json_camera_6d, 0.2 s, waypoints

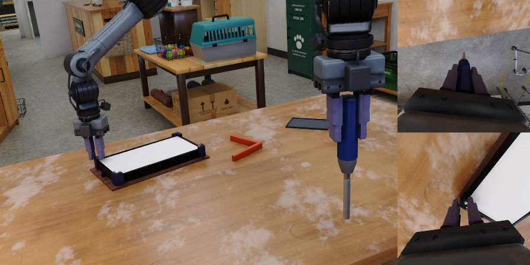R -318 70 1436, 9 93 35, 97 -1 -24, 21. L 239 -2 740, 10 94 34, 99 -12 3, 30. Base. Camera 583, -10 -93 -35
{"right": {"position": [-0.318, 0.070, 1.436], "rotation": [0.222, -0.366, 0.904, 0.971, -0.006, -0.241], "gripper": 0.021}, "left": {"position": [0.239, -0.002, 0.740], "rotation": [-0.072, -0.332, 0.941, 0.993, -0.117, 0.034], "gripper": 0.030}, "base": [0.000, 0.000, 0.000]}

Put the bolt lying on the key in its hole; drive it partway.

{"right": {"position": [-0.318, 0.070, 1.435], "rotation": [0.222, -0.365, 0.904, 0.971, -0.007, -0.241], "gripper": 0.018}, "left": {"position": [0.239, -0.003, 0.740], "rotation": [-0.072, -0.332, 0.941, 0.993, -0.117, 0.034], "gripper": 0.000}, "base": [0.000, 0.000, 0.000]}
